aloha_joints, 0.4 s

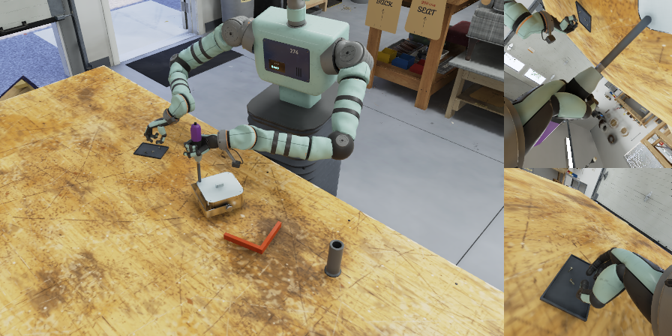R joints 19 58 -33 119 50 -119 169, 441 -372 32, 34 4 -94, 22 -98 3, 5, tips 14 27 90, 15 52 91, 5 37 62. L joints 56 28 -52 93 25 -19 -51, 598 -70 203, 95 -29 -8, 29 95 6, 0, tips 30 -54 86, 16 -30 60, 5 -29 59. Torso joints 228. Base. Camera 1424 748 1026, -65 -45 -61, -56 83 0
[0.982, 0.496, -0.916, 1.623, 0.438, -0.329, -0.888, 0.00, 0.030, -0.054, 0.086, 0.016, -0.030, 0.060, 0.005, -0.029, 0.059, 0.325, 1.007, -0.572, 2.079, 0.877, -2.082, 2.952, 0.06, 0.014, 0.027, 0.090, 0.015, 0.052, 0.091, 0.005, 0.037, 0.062, 0.228, 0.000, 0.000, 0.000]

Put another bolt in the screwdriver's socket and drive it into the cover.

[0.997, 0.510, -0.905, 1.657, 0.455, -0.366, -0.871, 0.00, 0.028, -0.064, 0.080, 0.018, -0.039, 0.043, 0.005, -0.038, 0.048, 0.315, 0.940, -0.557, 2.016, 0.792, -2.029, 2.876, 0.05, 0.015, 0.027, 0.090, 0.015, 0.052, 0.091, 0.005, 0.037, 0.062, 0.227, 0.000, 0.000, 0.000]
